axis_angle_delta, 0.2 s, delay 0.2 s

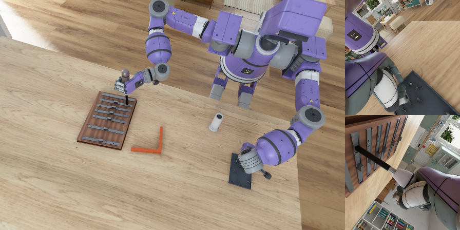R 395 -599 154, -3 -99 -13, 99 -2 -10, 0, tips 35 62 104, 20 36 70, 5 35 70, -9 32 65. L 503 59 23, -5 1 -100, 97 -25 -6, 0, tips 17 -36 106, 18 -58 108, 6 -43 74, -10 -40 66. Base. Camera 1021 -255 902, -59 -5 -81, -26 96 13

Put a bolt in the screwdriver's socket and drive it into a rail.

right position: -0.1 -0.2 -0.5; rotation: 0.99 -0.11 -0.02 0.4; thumb: -0.1 0.3 -0.1; index: 0.2 1.1 -1.2; middle: 0.1 0.7 -1.4; ring: -0.1 0.9 -1.2
left position: 0.0 0.0 0.0; thumb: 0.0 0.0 0.0; index: 0.0 0.0 0.0; middle: 0.0 0.0 0.0; ring: 0.1 0.0 0.0
base: 0.0 0.0 0.0
